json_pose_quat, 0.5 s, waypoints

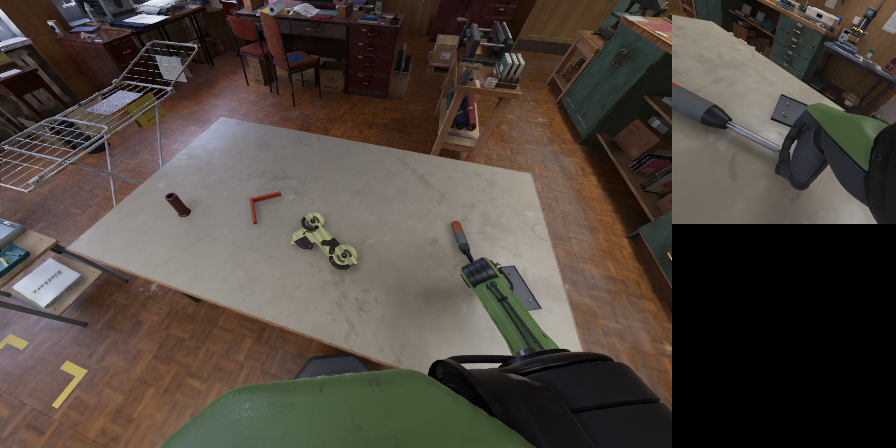R 367 -491 771, 21 -2 -98, -6 -100 0, 0, tips 18 41 106, 19 53 107, 7 45 64, -10 42 57. Base. Head -5 54. Camera 123 -7 1481, 59 -5 -81, -9 -100 0
{"arm": {"position": [0.367, -0.491, 0.771], "rotation": [0.005, 0.994, -0.031, 0.106], "gripper": 0.000, "thumb": [0.018, 0.041, 0.106], "index": [0.019, 0.053, 0.107], "middle": [0.007, 0.045, 0.064], "ring": [-0.010, 0.042, 0.057]}, "base": [0.000, 0.000, 0.000], "head": [-0.086, 0.941]}

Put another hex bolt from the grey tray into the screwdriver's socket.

{"arm": {"position": [0.370, -0.491, 0.772], "rotation": [0.005, 0.994, -0.031, 0.107], "thumb": [0.018, 0.044, 0.104], "index": [0.019, 0.051, 0.106], "middle": [0.007, 0.044, 0.063]}}
